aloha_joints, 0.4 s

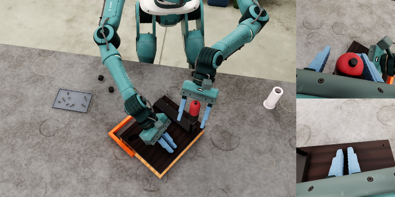R joints 74 19 -74 40 -77 44 -43, 729 -110 826, 50 56 -66, 75 -66 0, 11. L joints 87 4 -74 55 -124 56 27, 706 -52 975, 68 -32 -66, -46 -89 -3, 66. Torso joints 297. Base. Camera 1154 -239 1830, -54 6 -84, 10 100 0
[1.516, 0.061, -1.300, 0.965, -2.162, 0.980, 0.468, 0.60, 1.291, 0.330, -1.297, 0.701, -1.340, 0.772, -0.753, 0.10, 0.297, 0.000, 0.000, 0.000]

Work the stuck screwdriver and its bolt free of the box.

[1.514, 0.061, -1.301, 0.965, -2.164, 0.976, 0.468, 0.24, 1.287, 0.323, -1.300, 0.687, -1.341, 0.777, -0.760, 0.10, 0.297, 0.000, 0.000, 0.000]
